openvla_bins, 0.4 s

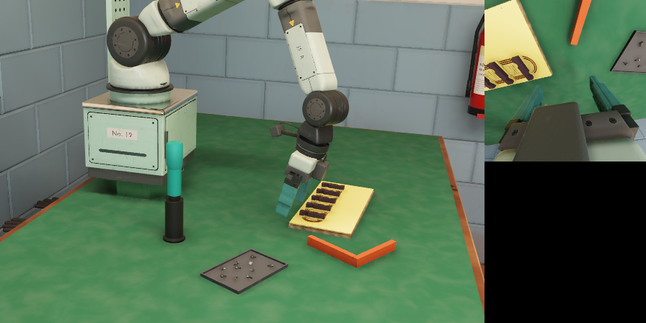R 106 87 1300, -28 88 39, -41 26 -87, 92. Camera 552, 4 -95 -31

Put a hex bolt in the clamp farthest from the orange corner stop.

114 135 101 130 214 161 243
